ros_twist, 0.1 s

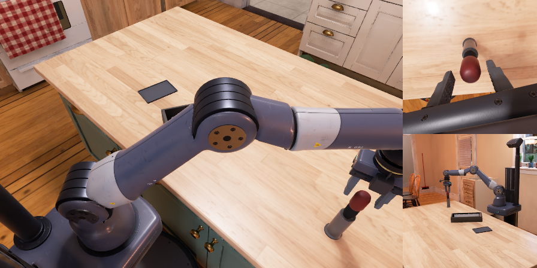R 392 -523 197, 0 -1 -100, -1 -100 1, 56. Base. Camera -71 -369 748, 58 35 -74, 53 -85 0

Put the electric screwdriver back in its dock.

twist: {linear: {x: -0.002, y: 0.000, z: 0.135}, angular: {x: 0.00, y: 0.00, z: 0.00}}
gripper: {position: 0.056}
cmd_vel: {linear: {x: 0.000, y: 0.000}, angular: {z: 0.00}}
